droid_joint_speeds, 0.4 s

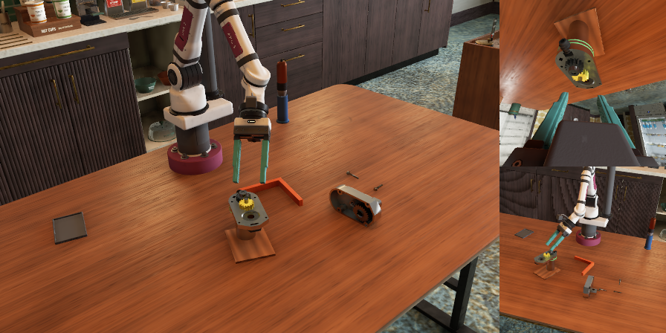R joints -2 20 125 -98 37 -62, 434 -112 174, 48 -51 -71, 73 68 1, 50. Camera 1208 -676 737, -70 52 -49, 61 79 -5

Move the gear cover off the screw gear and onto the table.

[-0.34, 0.11, -0.43, 0.72, 0.33, -0.32, 0.38]
